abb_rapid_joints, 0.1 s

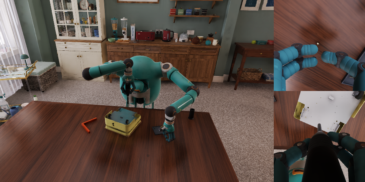R joints 109 50 -53 125 -70 105 8, 327 -69 277, -2 -2 -100, 9 -100 2, 21, tips 0 -19 146, 12 21 146, -12 17 147. L joints 80 56 -61 83 79 -85 77, 559 238 40, -1 0 -100, -83 -55 1, 5, tips 0 12 130, 12 -11 131, -12 -10 131. Torso joints 432. Base. Camera 1551 108 922, -89 -8 -46, -9 100 1
T_ROB_R: MoveAbsJ [108.6,49.6,-53.2,124.9,-69.7,104.8,8.0], vmax, fine, tool0;
T_ROB_R: g_MoveTo 21.5;
T_ROB_R: Set_thumb [0.0,-19.5,145.7];
T_ROB_R: Set_index [11.5,21.2,146.3];
T_ROB_R: Set_middle [-11.5,17.0,146.7];
T_ROB_L: MoveAbsJ [80.4,55.8,-61.4,82.8,79.0,-85.3,76.7], vmax, fine, tool0;
T_ROB_L: g_MoveTo 5.0;
T_ROB_L: Set_thumb [0.0,11.8,129.7];
T_ROB_L: Set_index [11.5,-10.5,130.6];
T_ROB_L: Set_middle [-11.5,-10.2,130.5];
Set_torso [431.7];
Set_base [0.0,0.0,0.0];

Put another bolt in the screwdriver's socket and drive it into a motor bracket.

T_ROB_R: MoveAbsJ [108.7,49.6,-53.2,124.8,-69.6,104.9,8.0], vmax, fine, tool0;
T_ROB_R: g_MoveTo 6.5;
T_ROB_R: Set_thumb [0.0,11.0,130.1];
T_ROB_R: Set_index [11.5,-6.9,132.3];
T_ROB_R: Set_middle [-11.5,-2.9,138.5];
T_ROB_L: MoveAbsJ [80.8,55.7,-61.8,82.5,79.2,-85.1,61.7], vmax, fine, tool0;
T_ROB_L: g_MoveTo 5.2;
T_ROB_L: Set_thumb [0.0,11.1,129.5];
T_ROB_L: Set_index [11.5,-10.0,130.7];
T_ROB_L: Set_middle [-11.5,-9.7,130.4];
Set_base [-0.1,0.1,0.0];
